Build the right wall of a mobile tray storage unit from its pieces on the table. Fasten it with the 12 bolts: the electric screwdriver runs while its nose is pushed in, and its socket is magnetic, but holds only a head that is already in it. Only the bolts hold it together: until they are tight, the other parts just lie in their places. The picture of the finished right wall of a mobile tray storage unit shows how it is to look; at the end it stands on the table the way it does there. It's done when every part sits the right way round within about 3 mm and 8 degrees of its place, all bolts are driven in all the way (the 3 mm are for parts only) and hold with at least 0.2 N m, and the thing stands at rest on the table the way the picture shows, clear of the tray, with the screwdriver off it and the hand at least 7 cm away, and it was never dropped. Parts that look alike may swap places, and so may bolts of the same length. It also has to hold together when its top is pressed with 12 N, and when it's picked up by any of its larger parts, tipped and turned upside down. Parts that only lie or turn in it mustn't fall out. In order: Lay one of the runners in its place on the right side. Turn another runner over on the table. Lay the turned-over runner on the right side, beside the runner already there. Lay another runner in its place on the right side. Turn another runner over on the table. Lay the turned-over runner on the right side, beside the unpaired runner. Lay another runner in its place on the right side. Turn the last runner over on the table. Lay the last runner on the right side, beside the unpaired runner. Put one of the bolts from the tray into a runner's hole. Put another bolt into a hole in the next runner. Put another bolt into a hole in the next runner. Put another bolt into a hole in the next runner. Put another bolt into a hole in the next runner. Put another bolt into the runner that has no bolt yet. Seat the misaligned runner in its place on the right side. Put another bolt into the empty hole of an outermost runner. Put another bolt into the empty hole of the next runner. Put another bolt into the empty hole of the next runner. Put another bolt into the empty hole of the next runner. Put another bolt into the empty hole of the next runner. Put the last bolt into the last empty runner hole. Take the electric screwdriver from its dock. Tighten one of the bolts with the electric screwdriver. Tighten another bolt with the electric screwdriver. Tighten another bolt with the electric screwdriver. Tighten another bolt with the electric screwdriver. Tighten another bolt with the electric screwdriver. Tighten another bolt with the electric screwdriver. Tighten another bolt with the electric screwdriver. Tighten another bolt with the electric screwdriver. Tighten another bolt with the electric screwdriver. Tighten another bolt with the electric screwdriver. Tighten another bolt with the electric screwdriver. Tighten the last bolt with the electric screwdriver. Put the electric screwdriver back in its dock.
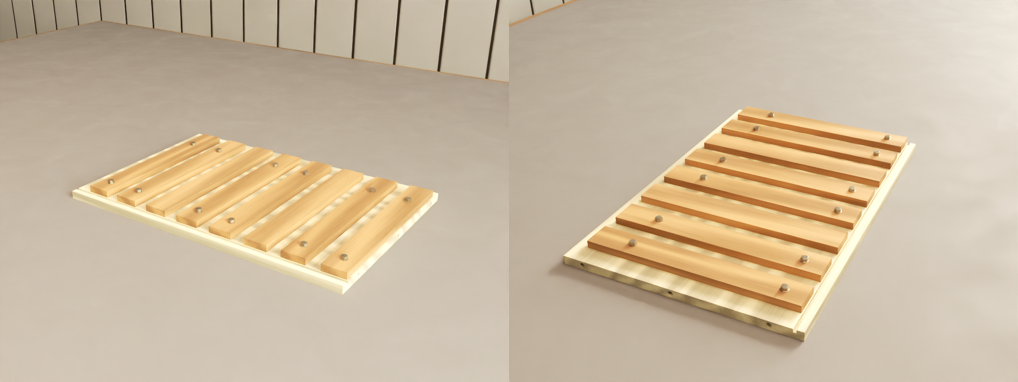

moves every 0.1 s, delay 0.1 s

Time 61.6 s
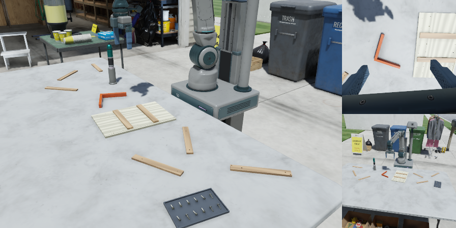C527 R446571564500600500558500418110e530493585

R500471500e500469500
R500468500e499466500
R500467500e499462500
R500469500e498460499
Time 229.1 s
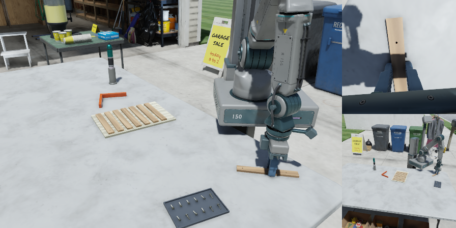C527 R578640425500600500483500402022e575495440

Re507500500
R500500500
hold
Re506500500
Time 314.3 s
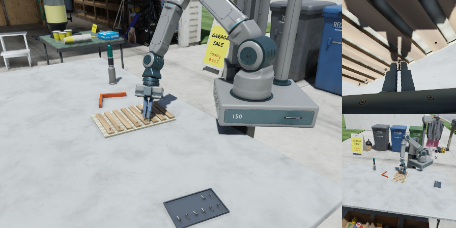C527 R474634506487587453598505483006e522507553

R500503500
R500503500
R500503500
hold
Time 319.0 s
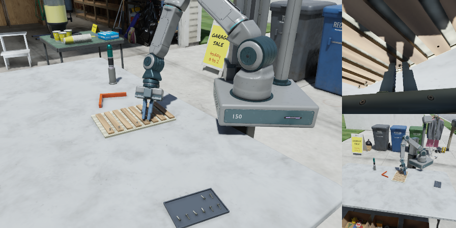C527 R474636506487587453598506483011e521508554

R500488495502499499500
R501479488505498499500
R504479472510497499500
R509485459513495499500
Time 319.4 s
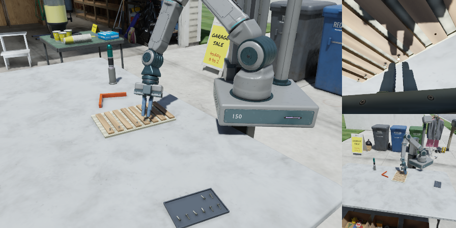C527 R474629501489590459599506486011e522500542

R511492452515494499500
R512496452516494499500
R512499454515495499500e499486422
R511499455514495500500e504492429
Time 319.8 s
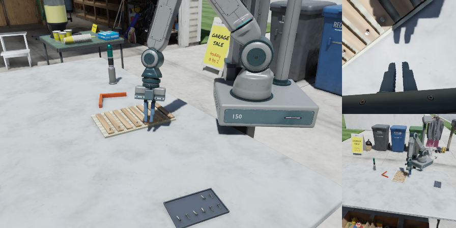C527 R479627481493597478600506496011e520491510

R511500457514495500500e509495431
R512499456514495501500e514498431
R512500454514495501500e517502435
R512499451515494501500
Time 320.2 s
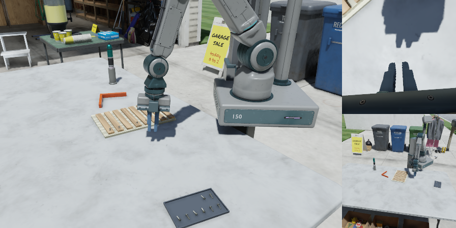C527 R484627463493600497600508504011e525490482

R512499449516494501500e523509436
R511499446516494502500
R511500447516495503500
R512500447516495503500
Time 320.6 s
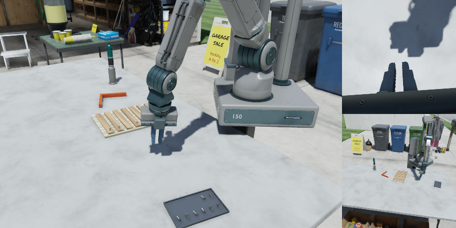C527 R489627441490598519599508514011e535495457

R514500448516494504500
R513500449516494504500
R513500449516494504500
R513500448516494505500
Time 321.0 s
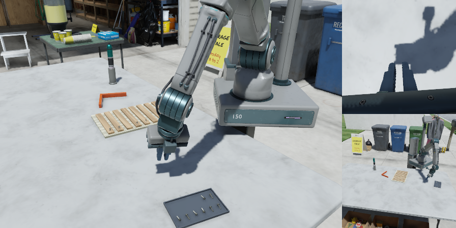C527 R494626420482590540597509524011e544506437

R513500448515494505500
R514500448515494505500
R514501448515494506500
R514502446515494507500
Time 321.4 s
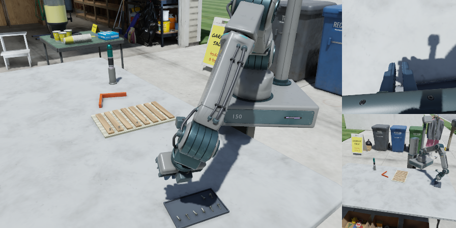C527 R500626398471577557593509535011e552524422

R512503447514495507500
R509512458512496506500
R506520472510496504500
R503520486506497502500
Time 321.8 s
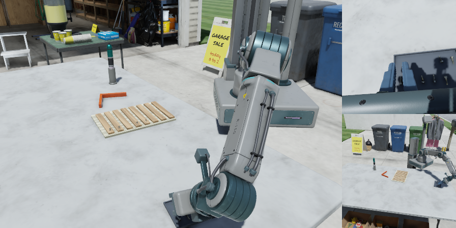C527 R504630380461563567590510542011e557550412

R501515494502499501500
R500508499
hold
hold
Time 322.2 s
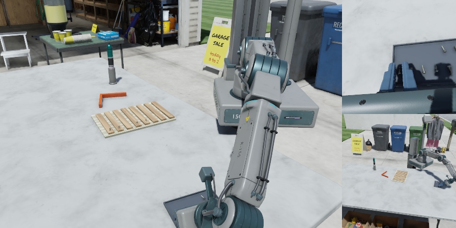C527 R505635378460561568590510543011e557557411

hold
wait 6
R499501500500499500500
R499505500500498500500
R499506501500497501500
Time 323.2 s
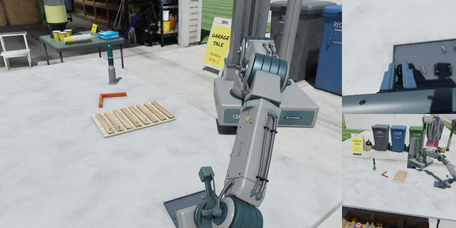C527 R504635378460561568589510544011e557557411

R500506501
R500504500500499500500
R499504499
R499503500
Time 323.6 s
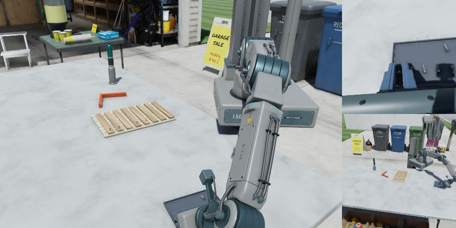C527 R504637378458561567588511546011e557558411

hold
hold
R500501500
hold
